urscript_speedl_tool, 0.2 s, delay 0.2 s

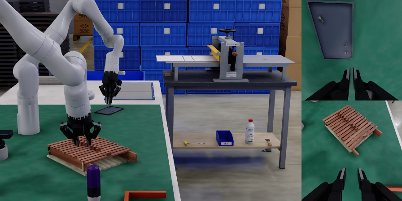R -223 497 1439, -1 86 50, 100 0 2, 28. L -218 585 2347, -8 96 -27, 88 -6 -48, 6. Camera 669, 0 24 97, 100 0 0

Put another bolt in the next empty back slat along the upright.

speedl(in_tool([0.000, 0.000, 0.000, 0.00, 0.00, 0.00]), a=5) # right
rq_move(171) # right
speedl(in_tool([0.159, -0.058, 0.011, -0.07, 0.47, -0.88]), a=5) # left
rq_move(231) # left
